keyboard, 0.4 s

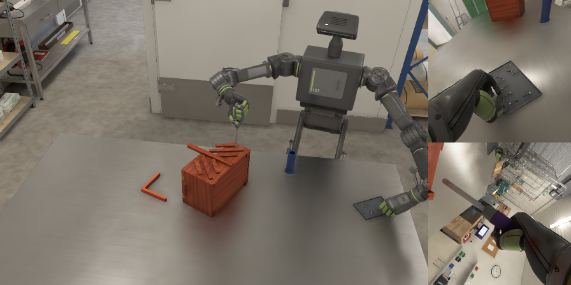R 95 928 1371, -19 19 -96, 98 15 -16, 0, tips 36 63 103, 20 35 71, 5 34 70, -9 31 65, -21 38 55. L 750 1318 1286, -10 95 28, 97 3 25, 0, tips 18 -38 105, 19 -55 107, 7 -44 72, -10 -40 65, -21 -39 58. Base. Camera 2090, 1 60 80, 100 -1 0

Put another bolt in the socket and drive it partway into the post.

L> a1 f7 w3 j1 thumb -1 2 2 index -1 -4 2 middle 0 0 2 ring 0 0 2 little 0 0 3
